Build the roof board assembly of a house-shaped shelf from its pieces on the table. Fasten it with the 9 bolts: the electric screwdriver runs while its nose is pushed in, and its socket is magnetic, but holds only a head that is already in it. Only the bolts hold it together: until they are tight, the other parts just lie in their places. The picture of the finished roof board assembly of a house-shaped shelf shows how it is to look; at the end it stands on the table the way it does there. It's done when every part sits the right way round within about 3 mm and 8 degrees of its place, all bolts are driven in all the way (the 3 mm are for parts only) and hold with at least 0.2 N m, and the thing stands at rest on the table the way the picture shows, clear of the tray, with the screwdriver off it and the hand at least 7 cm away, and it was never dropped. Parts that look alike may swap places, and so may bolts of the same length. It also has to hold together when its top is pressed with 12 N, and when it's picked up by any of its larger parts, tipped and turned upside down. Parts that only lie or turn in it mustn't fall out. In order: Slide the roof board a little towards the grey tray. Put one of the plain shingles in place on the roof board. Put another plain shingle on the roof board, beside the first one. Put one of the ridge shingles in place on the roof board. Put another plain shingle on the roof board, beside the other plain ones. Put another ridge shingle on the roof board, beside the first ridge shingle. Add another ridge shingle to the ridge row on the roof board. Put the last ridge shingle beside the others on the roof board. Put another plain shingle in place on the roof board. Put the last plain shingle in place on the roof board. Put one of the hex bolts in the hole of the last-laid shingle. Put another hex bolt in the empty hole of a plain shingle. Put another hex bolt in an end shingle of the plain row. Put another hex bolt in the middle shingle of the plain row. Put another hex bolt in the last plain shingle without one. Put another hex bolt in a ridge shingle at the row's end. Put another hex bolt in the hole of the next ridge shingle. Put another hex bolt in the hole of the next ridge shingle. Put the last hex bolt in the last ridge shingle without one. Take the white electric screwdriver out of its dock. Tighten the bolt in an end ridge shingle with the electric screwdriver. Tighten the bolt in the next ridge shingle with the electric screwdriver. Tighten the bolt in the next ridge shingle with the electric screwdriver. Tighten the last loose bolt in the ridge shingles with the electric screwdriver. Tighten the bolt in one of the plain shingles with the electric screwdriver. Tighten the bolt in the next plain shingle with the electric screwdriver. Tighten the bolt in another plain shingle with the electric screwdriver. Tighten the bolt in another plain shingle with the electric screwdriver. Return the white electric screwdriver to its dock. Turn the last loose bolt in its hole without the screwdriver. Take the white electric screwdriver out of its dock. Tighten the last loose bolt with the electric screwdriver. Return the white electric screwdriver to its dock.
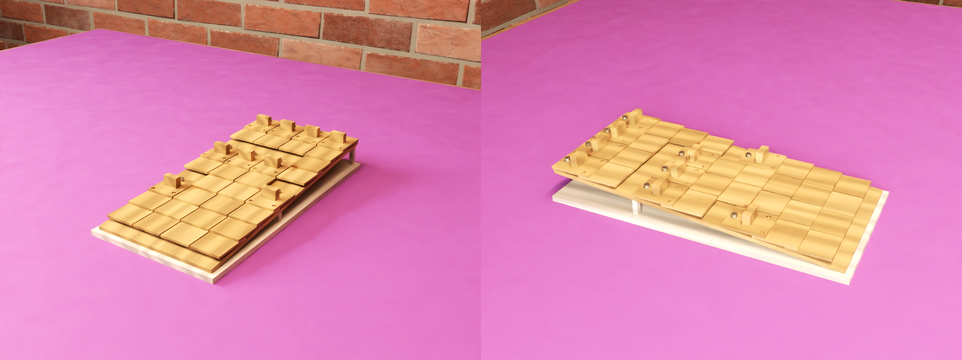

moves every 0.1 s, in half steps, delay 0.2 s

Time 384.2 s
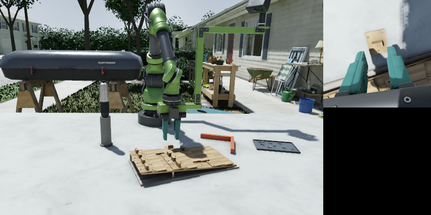C514 R509580458500600500598500520032e493466508

hold
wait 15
R498502499
R497514500
R497526503
R499530504
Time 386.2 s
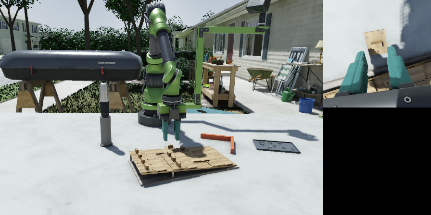C514 R509581457500600500598500521032e493466508

R502528501
R503522503
R503518503e496508486
R500510500
hold
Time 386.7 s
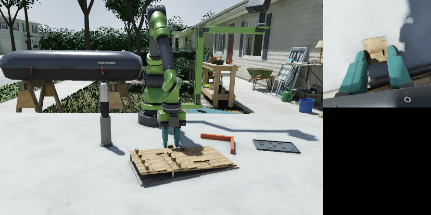C514 R509588458500600500598500521032e493469504

R500500500
R500500500500502500483
hold
hold
hold
hold
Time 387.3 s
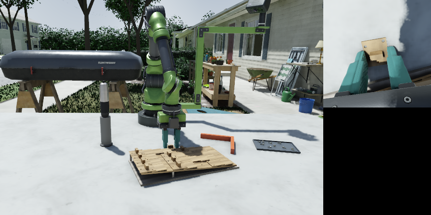C514 R509589458500600500598500520031e493469502

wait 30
R501496498
R500476497
R501454493500504500500
R509436479500522500500
R522432466500540500500
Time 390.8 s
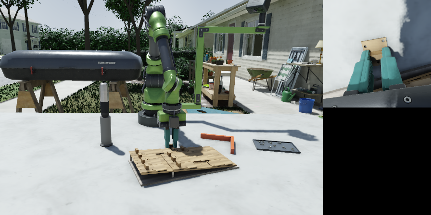C514 R509587458500600500598500520017e493469504

R533448457500552500500
R539466449500560500500
R541474443500564500500
R541478440500564500500
R541482438500562500500
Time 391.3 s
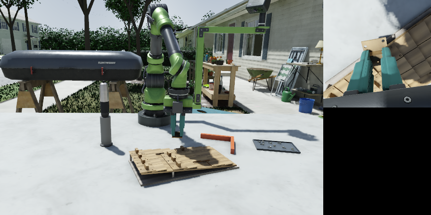C514 R516572448500600500598500482017e496467507

R542486436500562500500
R541490438500564500500
R536492439498562499500
R535500441498560499500
R533510447500554500500
